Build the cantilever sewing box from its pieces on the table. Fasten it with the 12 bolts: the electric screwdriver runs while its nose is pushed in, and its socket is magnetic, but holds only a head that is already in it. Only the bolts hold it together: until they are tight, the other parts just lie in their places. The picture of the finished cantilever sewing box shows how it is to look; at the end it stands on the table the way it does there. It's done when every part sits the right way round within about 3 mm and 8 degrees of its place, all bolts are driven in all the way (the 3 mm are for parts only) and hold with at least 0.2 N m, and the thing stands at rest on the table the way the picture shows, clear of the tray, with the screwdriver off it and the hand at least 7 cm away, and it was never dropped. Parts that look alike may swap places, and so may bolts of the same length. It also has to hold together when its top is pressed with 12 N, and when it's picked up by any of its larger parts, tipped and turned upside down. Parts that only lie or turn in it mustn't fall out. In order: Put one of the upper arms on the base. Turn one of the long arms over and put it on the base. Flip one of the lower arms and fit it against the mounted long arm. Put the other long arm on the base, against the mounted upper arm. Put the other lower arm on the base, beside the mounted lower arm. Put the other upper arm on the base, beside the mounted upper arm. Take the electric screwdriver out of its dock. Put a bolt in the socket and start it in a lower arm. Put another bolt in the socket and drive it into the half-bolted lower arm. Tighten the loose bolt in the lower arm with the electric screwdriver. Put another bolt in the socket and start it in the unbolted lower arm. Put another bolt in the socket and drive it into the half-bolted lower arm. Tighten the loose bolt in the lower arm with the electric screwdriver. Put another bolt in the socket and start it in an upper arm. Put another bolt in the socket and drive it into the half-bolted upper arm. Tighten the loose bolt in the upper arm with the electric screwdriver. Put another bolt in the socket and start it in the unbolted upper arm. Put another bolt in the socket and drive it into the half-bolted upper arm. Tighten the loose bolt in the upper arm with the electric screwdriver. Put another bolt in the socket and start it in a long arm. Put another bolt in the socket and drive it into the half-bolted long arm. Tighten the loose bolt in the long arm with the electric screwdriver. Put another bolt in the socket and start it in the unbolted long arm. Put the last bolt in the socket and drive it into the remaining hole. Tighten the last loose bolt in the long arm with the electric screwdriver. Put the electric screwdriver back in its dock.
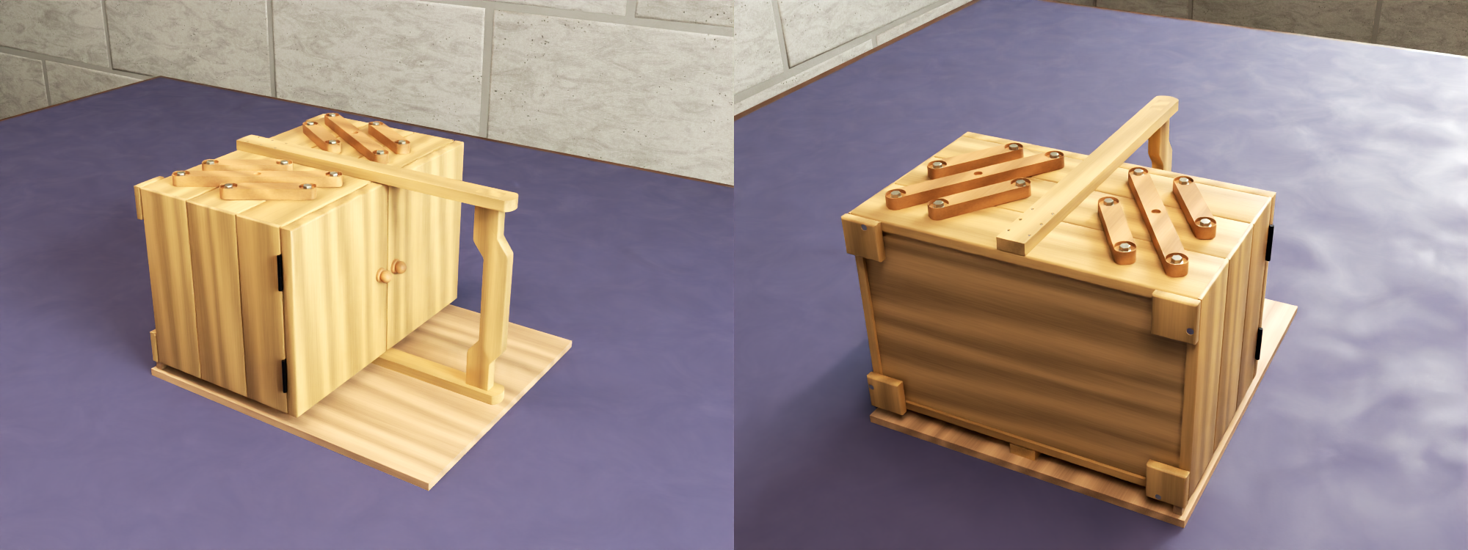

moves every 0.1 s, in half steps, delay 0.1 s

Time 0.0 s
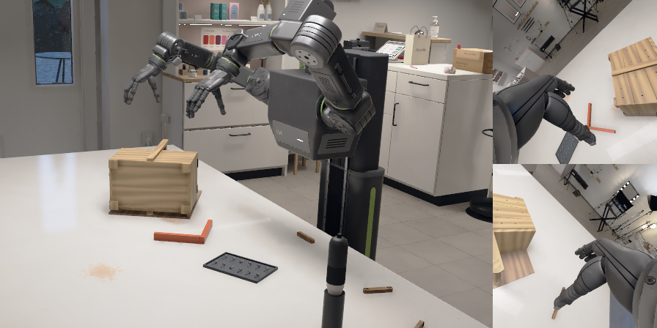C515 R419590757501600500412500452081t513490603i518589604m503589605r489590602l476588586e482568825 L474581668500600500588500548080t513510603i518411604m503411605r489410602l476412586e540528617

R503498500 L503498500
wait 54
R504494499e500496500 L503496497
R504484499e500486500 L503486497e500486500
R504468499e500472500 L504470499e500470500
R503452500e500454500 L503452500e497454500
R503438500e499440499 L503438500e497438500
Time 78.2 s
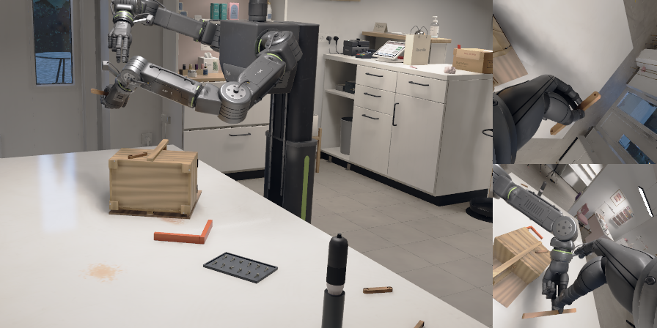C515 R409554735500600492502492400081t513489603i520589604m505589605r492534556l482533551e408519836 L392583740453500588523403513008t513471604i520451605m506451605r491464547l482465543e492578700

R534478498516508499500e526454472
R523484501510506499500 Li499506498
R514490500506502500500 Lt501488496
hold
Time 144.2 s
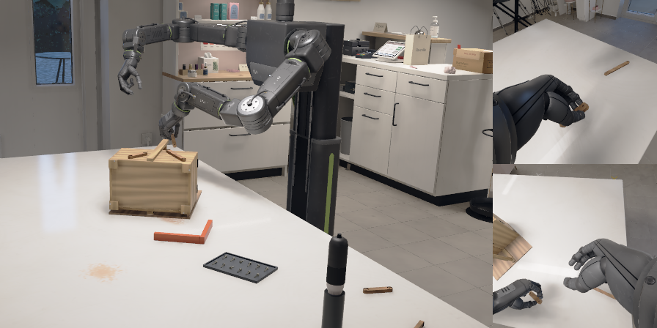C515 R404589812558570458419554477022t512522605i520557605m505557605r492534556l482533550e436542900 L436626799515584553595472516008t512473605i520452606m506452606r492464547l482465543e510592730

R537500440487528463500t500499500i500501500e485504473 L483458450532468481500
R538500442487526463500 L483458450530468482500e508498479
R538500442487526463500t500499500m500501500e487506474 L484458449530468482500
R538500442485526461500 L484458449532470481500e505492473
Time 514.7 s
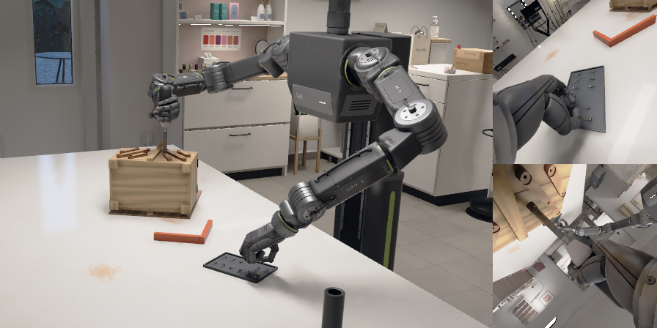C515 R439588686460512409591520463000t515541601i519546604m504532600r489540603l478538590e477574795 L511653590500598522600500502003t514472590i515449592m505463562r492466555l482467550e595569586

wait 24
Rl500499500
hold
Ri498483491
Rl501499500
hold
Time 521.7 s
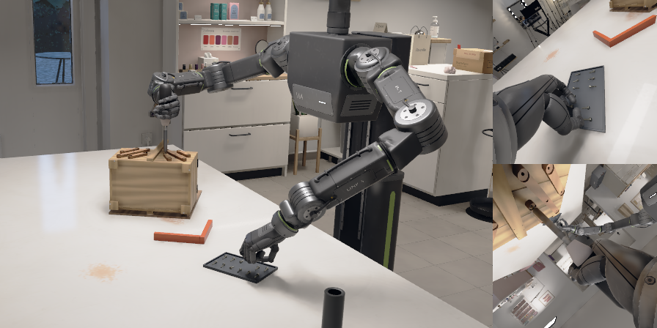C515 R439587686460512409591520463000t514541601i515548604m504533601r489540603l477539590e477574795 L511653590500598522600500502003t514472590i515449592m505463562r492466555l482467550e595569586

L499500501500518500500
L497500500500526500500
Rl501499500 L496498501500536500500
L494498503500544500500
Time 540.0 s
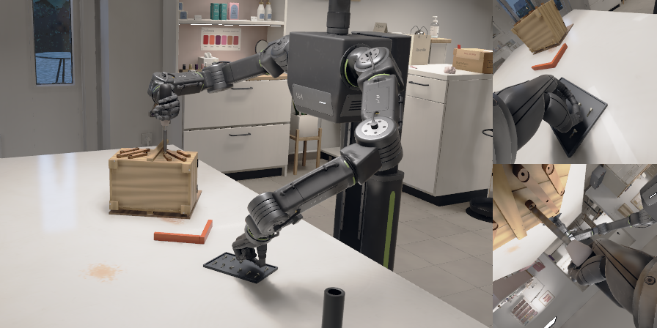C515 R439587686460512409591520463000t514541601i518546604m504532600r489540603l477539591e477574795 L511656592518598513558500418000t515466590i516455591m506463553r491464547l481465543e575580590

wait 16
Ri499485493
hold
Ri500485494 L503498500500496500500
Rt505515492i503487494m500501501l504498499 L503498500500492500500
Rt504515493i502486494l503498499 L503498500500484500500
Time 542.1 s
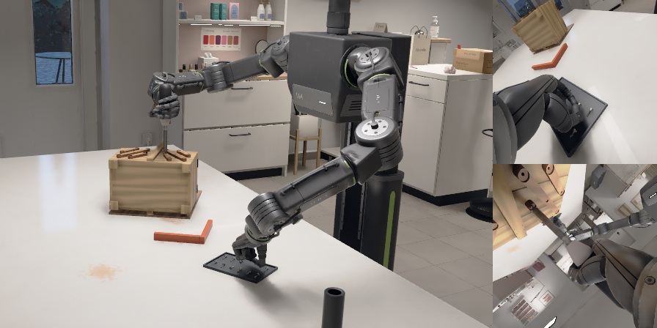C515 R439587686460512409591520463000t514541601i516547604m504532600r489540603l477539590e477574795 L511656592517598513559500419000t515466590i516455591m506463553r491464547l481465543e575579590

Ri500484492 L503498503500474500500
Rt503513494i499483492m500499499 L503498500500464500500
L503498500500458500500
Ri497483491 L503498500500454500500
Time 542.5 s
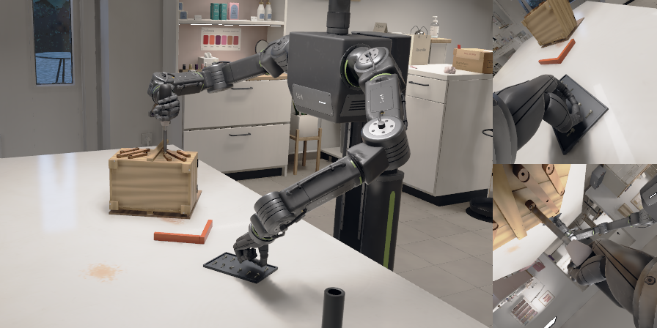C515 R439587686460512409591520463000t515541601i521546604m504532600r489540603l479538590e477574795 L511656592515598516572500431000t515466590i516455591m506463553r491464547l481465543e580579589

Rt503514493i496483491m500500501l503498499 L504498502500452500500
Ri496483491 L503498500500452500500
Rt503514493i498484492l500499499 L504498502501452501500
Ri500485493m500500499l499500500 L503498500501454501500
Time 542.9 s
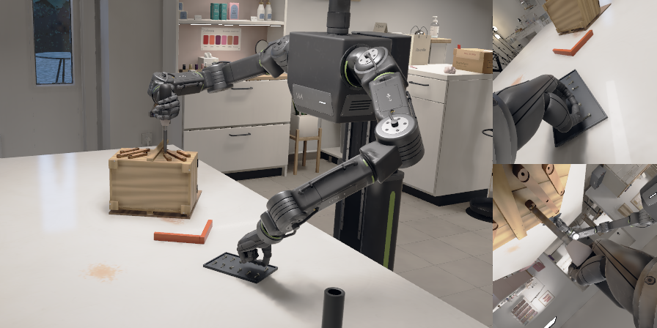C515 R439587686460512409591520463000t514540601i517547604m504532601r489540603l480538590e477574795 L511656592511598519588499453000t515466590i516455591m506463553r491464547l481465543e587577588

Rl498500500 L504498499500458503500e527482494
L503498500499468501500
Ri501485493 L503498500500476500500
Rm500501501l501499500 L501500501500486500500
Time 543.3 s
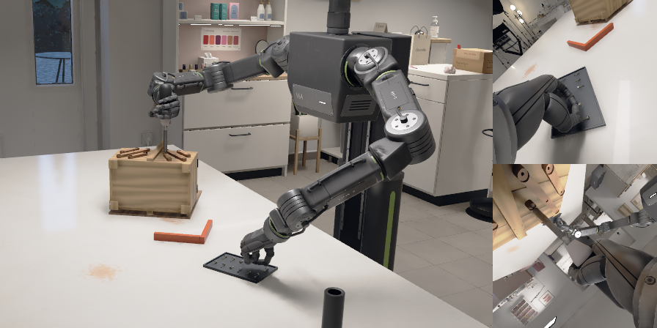C515 R439587686460512409591520463000t514541601i514547604m504532600r489540603l477538590e477574795 L511656592507598521596500472000t515466590i516455591m506463553r491464547l481465543e591574587

Ri503485494
Rl500499500
Rt502514494i501484493l499500500
Rt502513494i496483491l501499499
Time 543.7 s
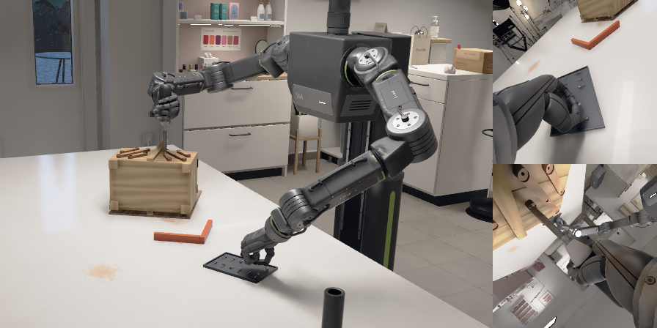C515 R439587686460512409591520463000t516541601i522545604m504533601r489540603l477539590e477574795 L511656592506598521597500475000t515466590i516455591m506463553r491464547l481465543e591574587

Ri494483491l502498499
Rt503514493i495484491
Ri498485492
Rl499499500
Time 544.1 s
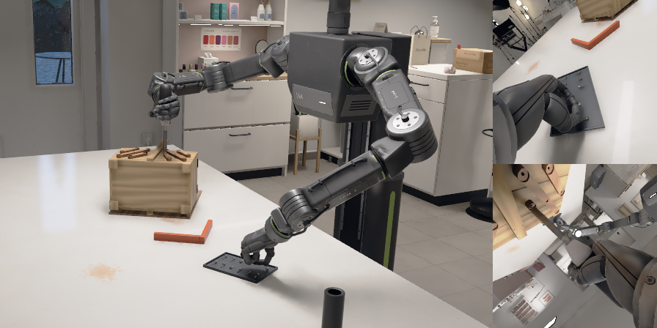C515 R439587686460512409591520463000t514541601i518546604m504533601r489540603l478538590e477574795 L511656592506598521597500475000t515466590i516455591m506463553r491464547l481465543e591574587

Rl501499499
Ri497484492
hold
hold
hold
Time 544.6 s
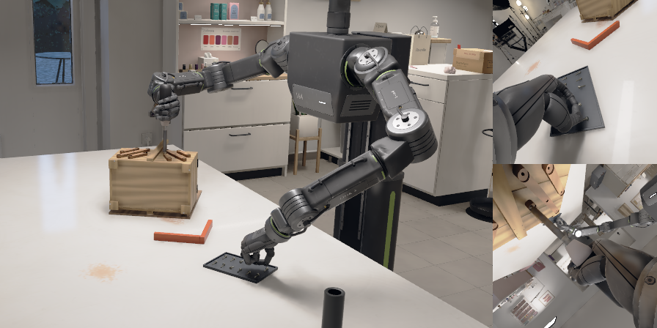C515 R439587686460512409591520463000t514541601i518546604m504533601r489540603l478538589e477574795 L511656592506598521597500475000t515466590i516455591m506463553r491464547l481465543e591574587

Rm500499500l498500500
hold
hold
hold
Rl499499500
hold
hold
hold
Rm500499499
hold
hold
hold
hold
Rl500499500
hold
Rt503513494
hold
hold
Rt504514494
hold
hold
Rt504515493
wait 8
Rt503515493
hold
Lt501492495i501507496
R501494501 Lt502486491i503512492m500500501r500500501
R501492501 Lt503483488i504515489
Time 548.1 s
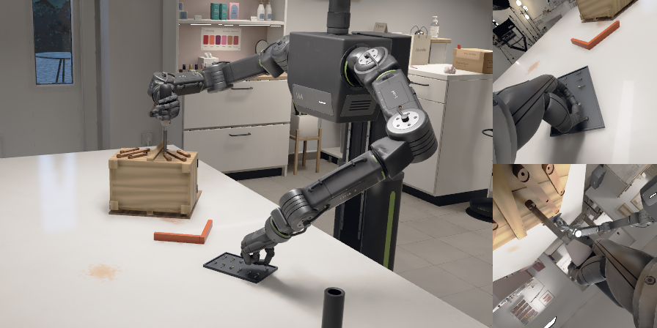C515 R439587686460512409591520463000t514541601i518546604m504532600r489540603l477539590e477574795 L511656592506598521597500475000t515466590i516455591m506463553r491464547l481465543e591574587

R504488502m500499499 Lm500499500
R506484503499502499500 Lt503482487i504516489r500499499
R510480502497506494500
R513476502495508491500
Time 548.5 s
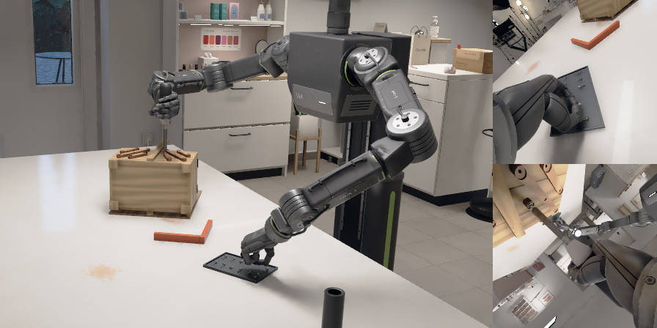C515 R439586686459511409590519462000t514541601i518546604m504532600r489540603l477539590e477573796 L511656592506598521597500475000t515465590i516455591m506462553r491464547l481465543e591574587

R521474502493514487500
R527474502491518484500 Li504516488
R532476502488524478500
R537476504484528474500
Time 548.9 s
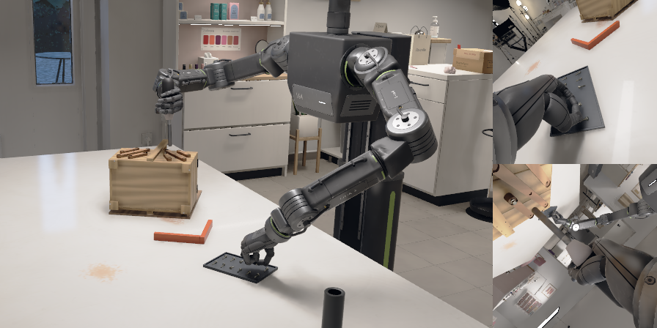C515 R442582686453511412588511454000t514541601i518546604m504532600r489540603l477539590e479572800 L511656592506598521597500475000t515465590i516455592m506462553r491463547l481465543e591574587

R541478503482530473500
R544478503481532471500
R544478503481532471500
R545480504481532471500
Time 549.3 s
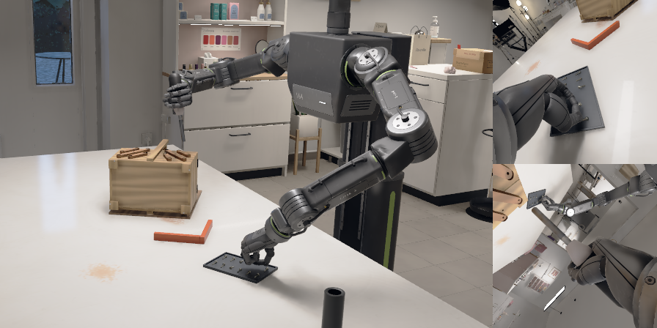C515 R448578686440511421579492439000t514541601i518546604m504532600r489540603l477539590e483571804 L511656592506598521597500475000t515465590i516455592m506462553r491463547l481465543e591574587

R545484504481532471500
R542492504480532470500 L501498501
R540502504480534470500 L501496504
R537512504480534470500 L500496511
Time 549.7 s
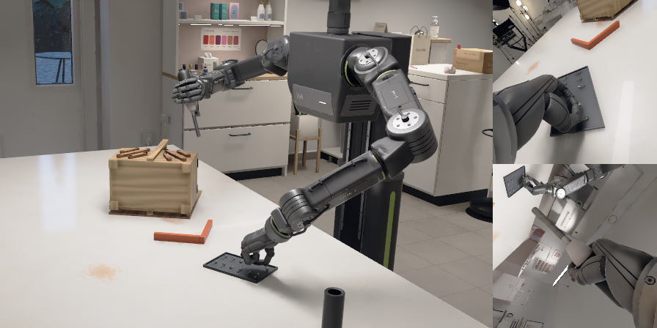C515 R454577687428514432564473428000t514541601i518546604m504532600r489540603l477539590e488576806 L511656592506598521597500475000t515465590i516455592m506462553r491463547l481465543e591574587

R534524504481534471500 L495492521
R531534504481534471500 L492490532
R525544504481534471500 L487486545
R523552503480534470500 L484482556
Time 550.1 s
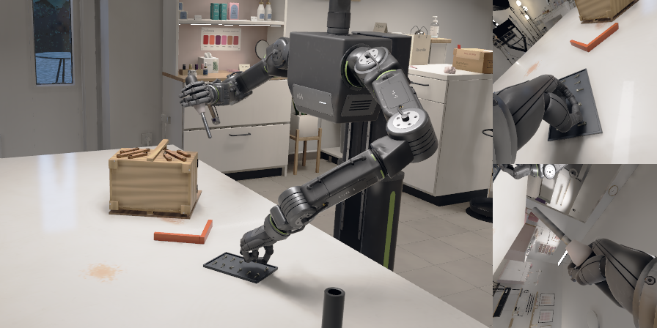C515 R459581688419519444543455422000t514541601i518546604m504532600r489540603l477539590e496590803 L510655595506598521597500475000t515465590i516455592m506462553r491463547l481465543e591573587

R523556503481534468500 L480478569
R523558503481534468500 L479476577
R524558505482534470500 L477474583
R527558508481534471500 L478476584
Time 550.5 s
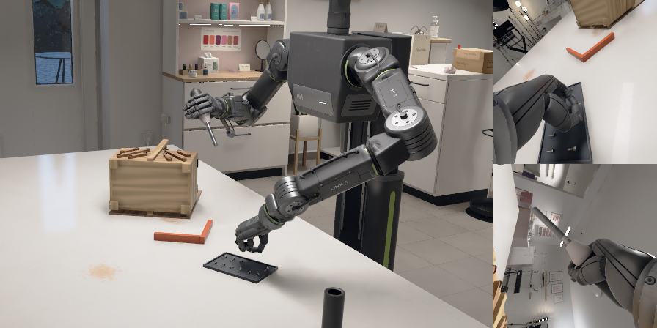C515 R462591688414528458519441422000t514541601i518546604m504532600r489540603l477539590e512606797 L506652606506598521597500475000t515465590i516455592m506462553r491463547l481465543e590572587

R528558509481534471500e637568442 L477476583
R531556509481534471500 L478476584
R532556511482534470500 L475476584
R534558512481534468500 L474476586
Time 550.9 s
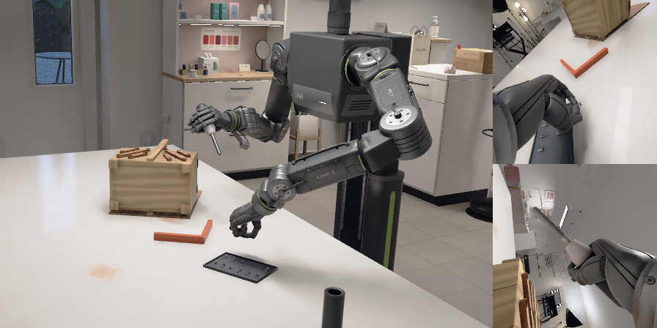C515 R466601690413539470494431428000t514541601i518546604m504532600r489540603l477539590e535616787 L502648620506598521597500475000t515465590i516455591m506462553r491463547l481465543e586573587

R534558515481534468500e633512437 L474476586e463514505
R534558515481534468500e613502445 L475476584
R535558517482534470500e589494457 L475476584
R535558517481534471500e563492471 L477476583
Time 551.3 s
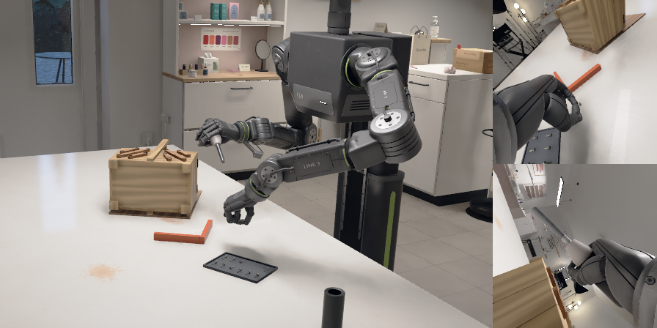C515 R471611692416551482469427439000t514541601i518546604m504532600r489540603l477539590e554617778 L498645633506598521597500475000t515465590i516455591m506462553r491463547l481465543e580575588

R536558518481532471500e540494484 L475476584
R538556519480532470500e518496496 L476474586
R542556521480534470500e506498503 L476474586
R543556522481534468500e497498506 L476474586
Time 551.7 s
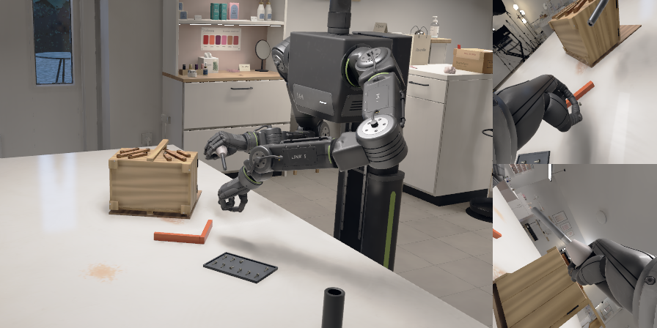C515 R477621695423563490447428455000t514541601i518546604m504532600r489540603l477539590e559616777 L494641647506598521597500475000t515465590i516455591m506462553r491463547l481465543e573580591

R543556525482534470500e493500507 L478476581
R545556527482534470500e487502507 L481480573
R545556527482534470500e499500501 L484482562
R545556524482532470500 L489486549
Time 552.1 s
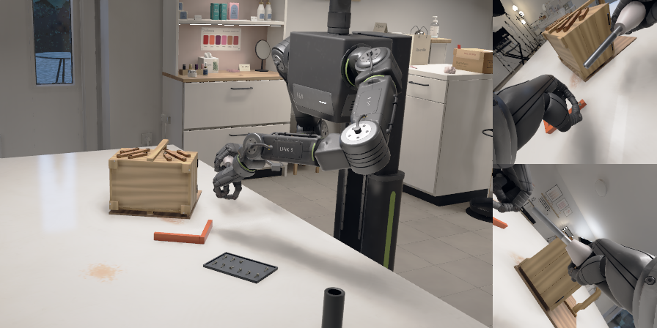C515 R485631699433574496429435475000t514541601i518546604m504532600r489540603l477539590e558616778 L490637659506598521597500475000t515465590i516455591m506462553r491463547l481465543e565584595

R541552517484530471500 L492488535
R534546509485526476500 L495492524
R527534499489522480500
R519526493491516484500
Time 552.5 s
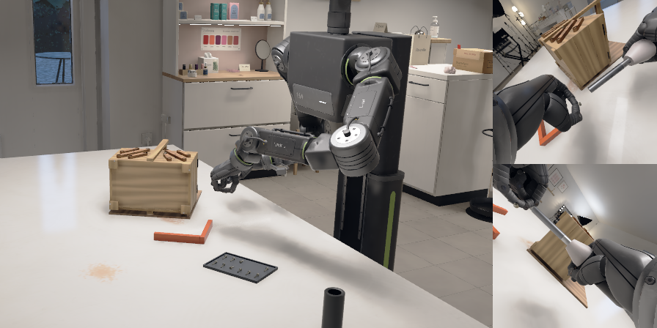C515 R491640702444583499417445493000t514541601i518546604m504532600r489540603l477539590e563615774 L489636665506598521597500475000t515465590i516455591m506462553r491463547l481465543e562586597

R510518488495512489500
R505510485496506493500
R500504486
R499500490
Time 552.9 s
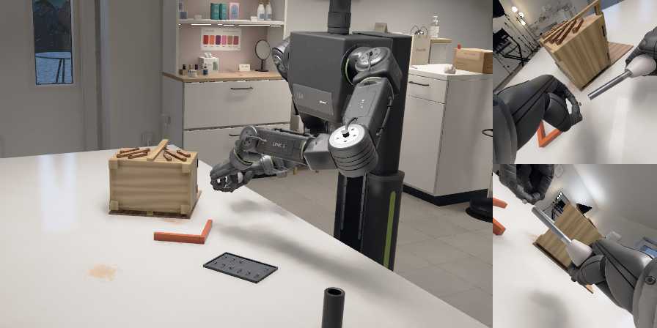C515 R493643699450586499414450500000t514541601i518546604m504532600r489540603l477539590e565616770 L488636665506598521597500475000t515465590i516455591m506462553r491463547l481465543e562586597

R500498494
hold
hold
hold
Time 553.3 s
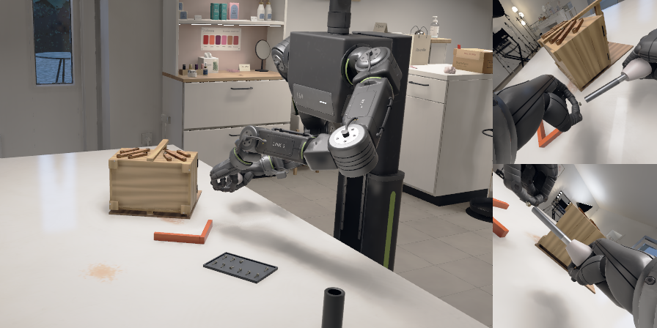C515 R492643698450586499414450500000t514541601i518546604m504532600r489540603l477539590e564616769 L488636665506598521597500475000t515465590i516455591m506462553r491463547l481465543e562586597

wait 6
Li503515489
hold
hold
hold
Lm500500499
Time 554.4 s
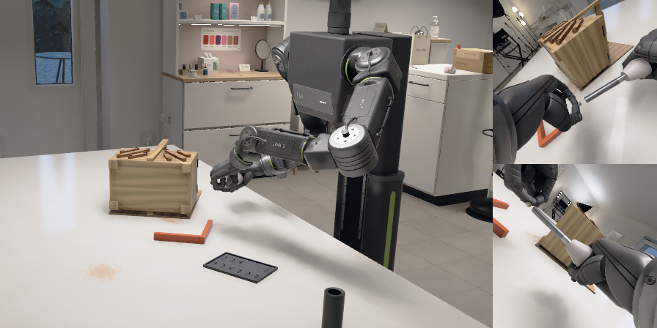C515 R492643698450586499414450500000t514541601i518546604m504532600r489540603l477539590e564616769 L488636665506598521597500475000t515465590i516455592m506462552r491463547l481465543e562586597

hold
Rm500500501
hold
hold
Rm500499499
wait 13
R501498499
R499498493
R497498491l501498500
R497498491
R499498493
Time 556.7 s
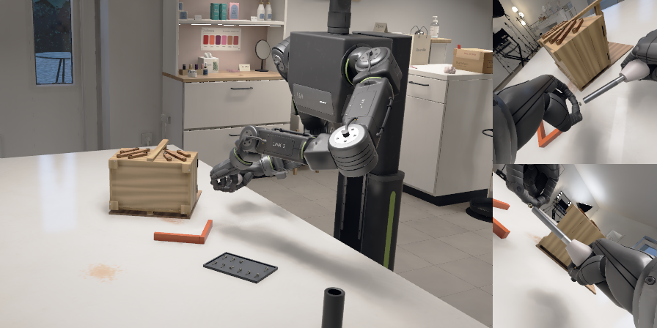C515 R492644697450586499414450500000t514541601i518546604m504532600r489540603l477539591e564617768 L488636665506598521597500475000t515465590i516455592m506462552r491463547l481465543e562586597

R500498492l501499499 Li503515489
R500498492
R499498493
R497498491499500499500l501499500 Lt504483486
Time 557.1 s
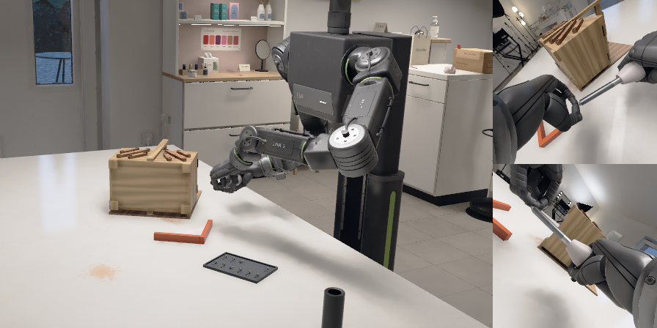C515 R492644696450586499414450500000t514541601i518546604m504532600r489540603l477539590e564617766 L488636665506598521597500475000t514465590i516455592m506462552r491463547l481465543e562586597

R497496489
R497496489
hold
R500498497i499484492 Lt505483487
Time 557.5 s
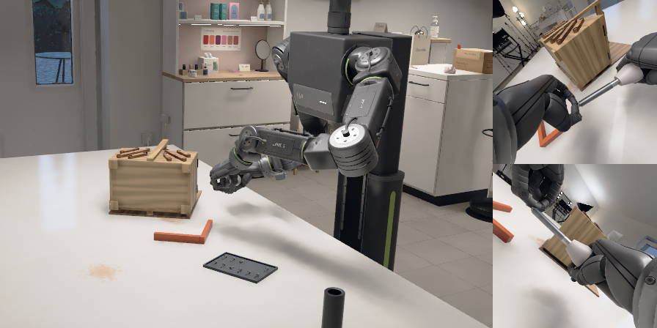C515 R491644694450587499413450501000t513541601i518546604m504532600r489540603l476539591e563618765 L488635665506598521597500475000t513464590i516455592m506462552r491463547l481465543e562585597

R501498501
Ri499485493
R503496503i500486494
R503496503i499484493l502498499
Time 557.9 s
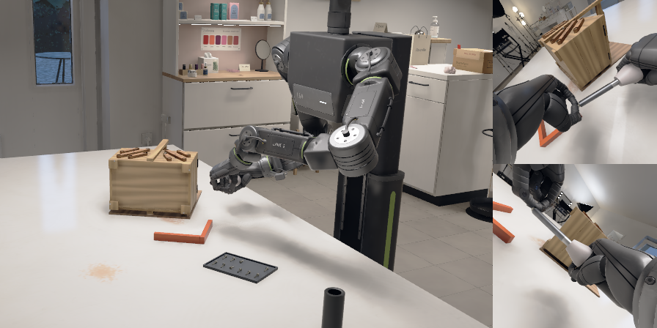C515 R491644694450587498413450500000t514540601i519546604m504532600r489540603l476539591e563618765 L488635665506598521597500475000t513464590i516455592m506462552r491463547l481465543e562585597

Ri498484492
Rt503515493i502486494
R500498500i500484492
Ri498483491
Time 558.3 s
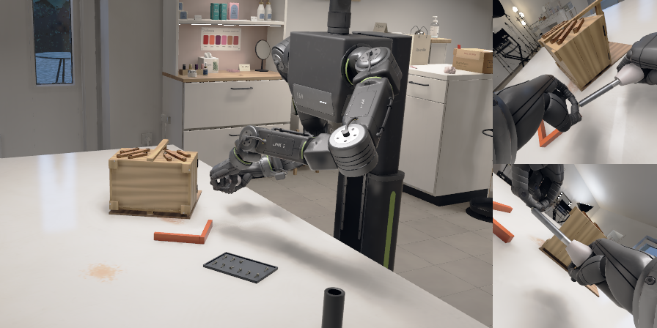C515 R491644695450587498413450500000t514541601i519546604m504532600r489540603l477539590e564617766 L488635665506598521597500475000t513464590i516455592m506462552r491463547l481465543e562585597

Rl502499499
Ri499485492
Ri499485492
Ri498484492
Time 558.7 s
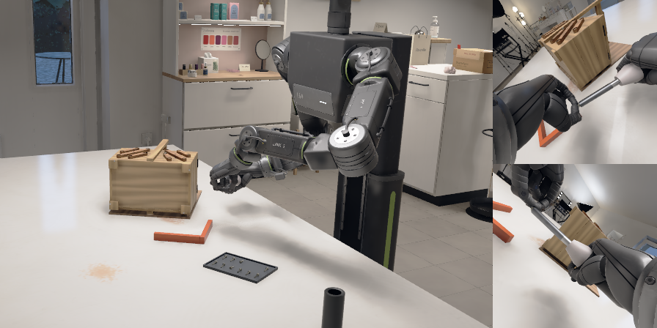C515 R491644695450587498413450501000t513541601i519545603m504532600r489540603l477539590e564617766 L488636665506598521597500475000t513464590i516455592m506462552r491463547l481465543e562585597

R500496497
R500496494t504515493i499485493l501499500
R499498493
R500498492 Lt506483487
